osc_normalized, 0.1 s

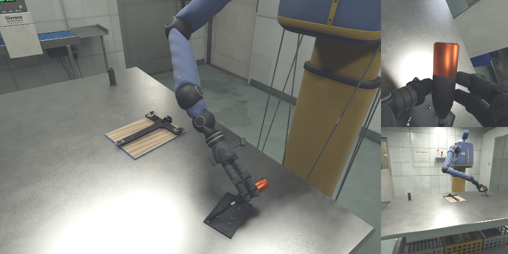R 603 169 75, -6 81 -59, 47 54 70, 28, tips 0 -27 176, 15 24 178, -15 24 178. Base. Camera 1064 524 669, -48 -69 -54, -82 57 0

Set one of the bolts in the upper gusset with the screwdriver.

[-0.017, -0.003, 0.018, 0.000, 0.000, 0.000, 0.82, 0.000, 0.000, 0.000, 0.000, 0.000, 0.000, 0.000, 0.000, 0.000, 0.000, 0.000, 0.000]
